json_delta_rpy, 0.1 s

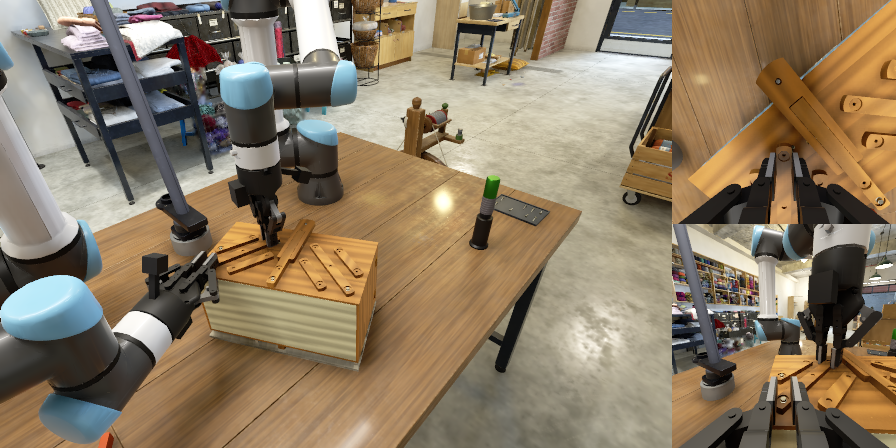R 327 -111 190, -51 86 -2, 86 51 0, 14. L 343 21 197, 0 0 -100, 98 -22 0, 15. Camera 855 -306 619, -58 58 -57, 72 70 -3

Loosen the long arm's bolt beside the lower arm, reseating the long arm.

{"right": {"position": {"x": -0.5, "y": -0.2, "z": 0.0}, "rotation": {"roll": 0.2, "pitch": -0.4, "yaw": -3.0}}, "left": {"position": {"x": 0.1, "y": 0.1, "z": 0.0}, "grip": 0.00}}
